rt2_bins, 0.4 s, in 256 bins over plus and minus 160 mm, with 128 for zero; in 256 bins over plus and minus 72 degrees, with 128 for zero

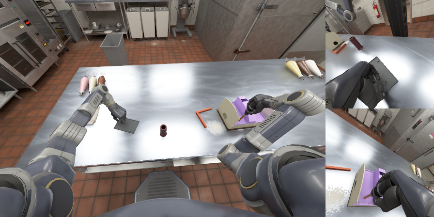R 414 -507 199, 3 -1 -100, 94 -34 3, 27, tips 15 27 123, 23 70 125, 7 70 124, -10 43 56, -22 41 51. L 496 263 18, -13 13 -98, 51 86 5, 3, tips 18 -34 107, 18 -60 108, 6 -44 74, -10 -40 66, -21 -39 59. Base. Camera 107 -5 675, 59 -4 -80, -7 -100 0

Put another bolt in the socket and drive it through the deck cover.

0 129 127 142 128 128 128 223 129 128 128 128 128 128 128 128 128 128 128 128 128 128 128 123 132 113 128 128 118 248 128 128 128 128 128 128 128 128 128 128 128 128 128 128 128 128 128 128
